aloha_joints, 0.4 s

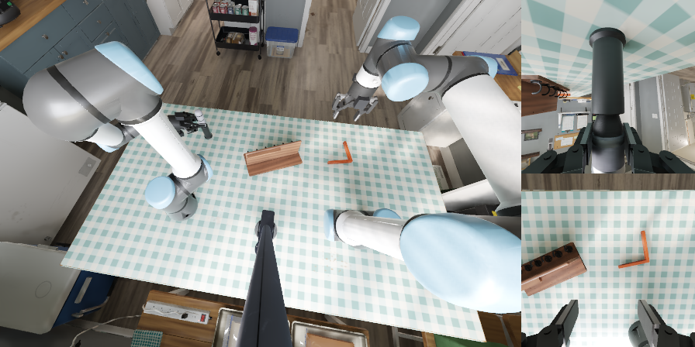R joints 6 -14 105 91 90 6, 431 -246 331, 1 1 -100, 0 -100 -1, 71. L joints -53 5 137 93 31 -143, 483 419 122, 45 -82 -34, 88 48 1, 35. Camera -100 9 842, 42 6 -91, 15 -99 0
[-0.929, 0.083, 2.391, 1.628, 0.546, -2.499, 0.42, 0.106, -0.252, 1.833, 1.581, 1.571, 0.105, 0.83]

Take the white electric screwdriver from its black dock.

[-0.928, 0.073, 2.388, 1.616, 0.545, -2.498, 0.30, 0.124, -0.245, 1.819, 1.574, 1.571, 0.092, 0.83]
